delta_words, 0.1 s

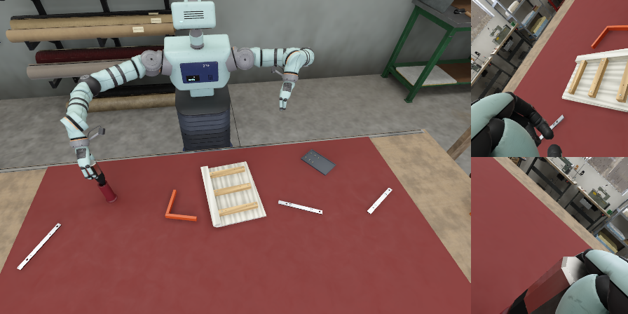R -541 801 618, 12 99 -4, 14 -6 -99, 24, tips 12 17 104, 19 56 106, 3 52 106. L 208 688 894, 0 100 0, 22 0 98, 2, tips 14 -28 91, 15 -51 92, 5 -36 63. Base. Camera 981, 1 75 66, 100 -1 0

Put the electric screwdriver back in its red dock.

R left 1 down 4 close 15t504523494i499482493m500495498 L right 0 tipaway 0 open 1t500500500i500500500m500500500
